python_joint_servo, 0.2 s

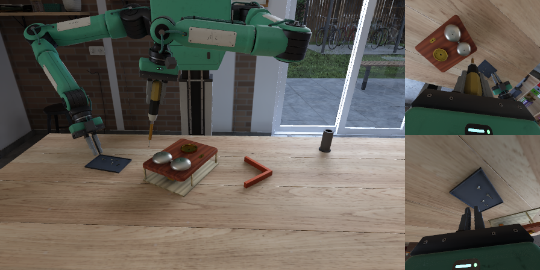R joints 50 79 -91 118 -115 30 -3, 440 -345 60, 32 38 -87, -74 67 2, 9. L joints 82 13 -82 99 86 -84 103, 509 -91 288, -4 -21 -98, 31 -93 19, 28. Torso joints 701. Base. Camera 1284 92 537, -90 -4 -43, -4 100 -1
right.servo_j([0.872, 1.379, -1.581, 2.061, -2.015, 0.527, -0.056])
right.gripper.move(0.009)
left.servo_j([1.439, 0.226, -1.439, 1.730, 1.508, -1.473, 1.802])
left.gripper.move(0.028)
torso.move(0.701)
base.move(0.000, 0.000, 0.000)

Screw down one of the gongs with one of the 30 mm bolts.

right.servo_j([0.837, 1.360, -1.544, 2.107, -2.237, 0.629, 0.280])
right.gripper.move(0.010)
left.servo_j([1.481, 0.261, -1.454, 1.708, 1.531, -1.559, 1.700])
left.gripper.move(0.000)
